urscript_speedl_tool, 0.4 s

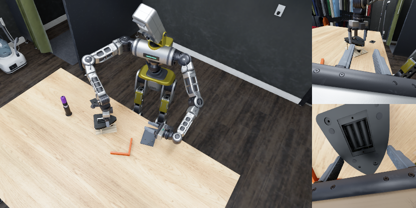R -275 1371 1000, 0 100 0, -18 0 98, 103. L 13 1284 893, -90 0 45, 44 14 89, 44. Base. Camera 2222, 4 76 64, 100 -5 0

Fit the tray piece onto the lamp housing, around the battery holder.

speedl(in_tool([0.000, -0.002, 0.006, 0.00, 0.00, 0.00]), a=5) # right
rq_move(25) # right
speedl(in_tool([0.000, 0.000, 0.000, 0.00, 0.00, 0.00]), a=5) # left
rq_move(153) # left
set_base([0.000, 0.000, 0.000])
